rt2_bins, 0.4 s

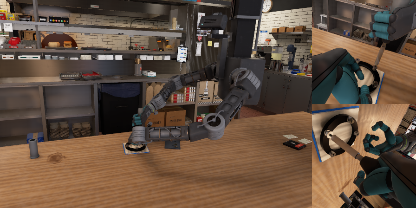R 656 94 152, 97 -2 -25, -7 93 -36, 0, tips 37 65 103, 20 36 71, 5 37 70, -9 34 66. L 576 196 58, -45 -55 -71, -77 63 0, 6, tips 18 -32 107, 18 -62 107, 6 -44 74, -10 -40 66. Base. Camera 564 1396 623, -5 -96 -27, -100 4 3

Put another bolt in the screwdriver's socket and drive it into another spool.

0 129 130 129 128 128 128 255 128 128 128 128 128 128 128 128 128 128 128 128 128 128 128 128 128 128 241 128 128 128 128 128 128 128 128 128 128 128 128 128 128 128
